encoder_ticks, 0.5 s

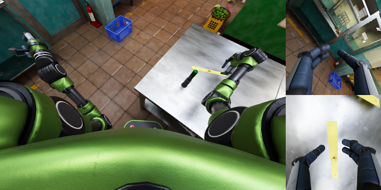R joints 40 35 75 19 -74 151, 597 -609 813, 0 0 -100, -98 18 0, 43, tips 0 -31 145, 12 30 146, -12 30 147. L joints 40 2 136 11 -28 129, 468 596 1112, 48 86 -17, 63 -20 75, 19, tips 0 19 145, 12 -18 147, -12 -18 147. Torso joints 500. Base. Camera 89 2 1480, 36 2 -93, 6 -100 0
2505,2448,2897,2269,1203,3767,43,0,-31,145,12,30,146,-12,30,147,2505,2069,3599,2173,1727,3517,19,0,19,145,12,-18,147,-12,-18,147,500,0,0,2048

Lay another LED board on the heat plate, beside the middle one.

2468,2416,2942,2243,1203,3811,13,0,-15,144,12,15,146,-12,15,146,2505,2069,3599,2173,1727,3517,19,0,18,145,12,-17,147,-12,-18,147,500,0,0,2048
